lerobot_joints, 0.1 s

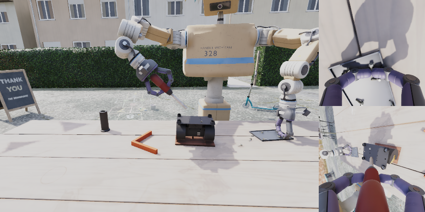R joints 105 42 -126 56 -53 66 -151, 473 -314 232, -4 70 -71, 0 -71 -70, 23, tips 0 -20 130, 0 19 130. L joints 85 17 -123 79 -52 -2 -33, 424 207 -3, 7 -1 -100, 99 -12 7, 0, tips 0 7 126, 0 -8 126. Torso joints 510. Base. Camera 1154 -297 366, -96 -7 -28, -7 100 -2
{"right_j1.pos": 105.2, "right_j2.pos": 41.8, "right_j3.pos": -126.1, "right_j4.pos": 56.0, "right_j5.pos": -53.3, "right_j6.pos": 66.1, "right_j7.pos": -151.5, "right_grip.pos": 18, "right_thumb_x.pos": 0.0, "right_thumb_y.pos": -20.4, "right_thumb_z.pos": 129.8, "right_index_x.pos": 0.0, "right_index_y.pos": 19.0, "right_index_z.pos": 130.2, "left_j1.pos": 84.9, "left_j2.pos": 17.2, "left_j3.pos": -123.1, "left_j4.pos": 78.6, "left_j5.pos": -52.5, "left_j6.pos": -2.5, "left_j7.pos": -33.3, "left_grip.pos": 0, "left_thumb_x.pos": 0.0, "left_thumb_y.pos": 7.2, "left_thumb_z.pos": 126.1, "left_index_x.pos": 0.0, "left_index_y.pos": -8.3, "left_index_z.pos": 125.9, "t1.pos": 509.8, "forward.pos": 0.0, "left.pos": 0.0, "turn_left.pos": 0.0}

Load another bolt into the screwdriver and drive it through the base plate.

{"right_j1.pos": 105.2, "right_j2.pos": 42.0, "right_j3.pos": -125.8, "right_j4.pos": 56.4, "right_j5.pos": -53.3, "right_j6.pos": 65.8, "right_j7.pos": -151.3, "right_grip.pos": 7, "right_thumb_x.pos": 0.0, "right_thumb_y.pos": -6.6, "right_thumb_z.pos": 121.6, "right_index_x.pos": 0.0, "right_index_y.pos": -3.0, "right_index_z.pos": 116.2, "left_j1.pos": 83.8, "left_j2.pos": 17.0, "left_j3.pos": -123.5, "left_j4.pos": 77.7, "left_j5.pos": -51.5, "left_j6.pos": -3.0, "left_j7.pos": -33.7, "left_grip.pos": 0, "left_thumb_x.pos": 0.0, "left_thumb_y.pos": -1.0, "left_thumb_z.pos": 121.5, "left_index_x.pos": 0.0, "left_index_y.pos": 6.9, "left_index_z.pos": 118.2, "t1.pos": 509.2, "forward.pos": 0.0, "left.pos": 0.1, "turn_left.pos": 0.0}
